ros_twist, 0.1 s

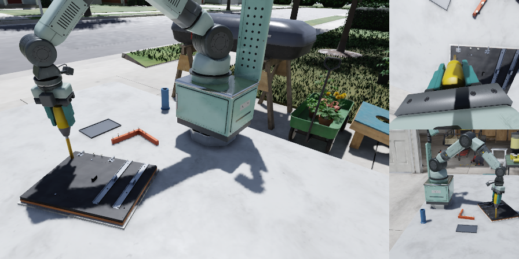R 482 -253 164, -11 -7 -99, -61 79 1, 40. Camera 778 489 527, -70 -53 -48, -61 79 3

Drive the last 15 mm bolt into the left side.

twist: {linear: {x: 0.003, y: 0.005, z: 0.000}, angular: {x: 0.00, y: 0.00, z: 0.01}}
gripper: {position: 0.030}
